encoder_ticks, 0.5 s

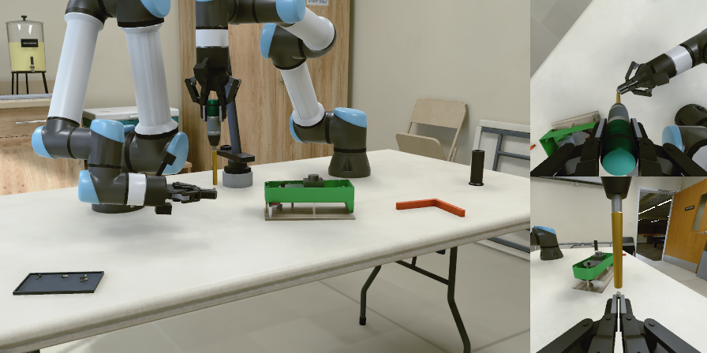R joints -47 12 142 78 33 12, 413 -308 99, 26 96 -13, 97 -26 0, 2. L joints 53 44 36 79 89 8, 417 -286 299, -1 0 -100, -71 -71 0, 33. Camera 1699 -909 452, -84 50 -21, 51 86 0
1509,2186,3661,2931,2422,2182,2,2654,2548,2453,2947,3066,2142,33

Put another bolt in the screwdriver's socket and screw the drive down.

1524,2082,3687,3045,2447,2344,0,2654,2550,2451,2946,3066,2142,23
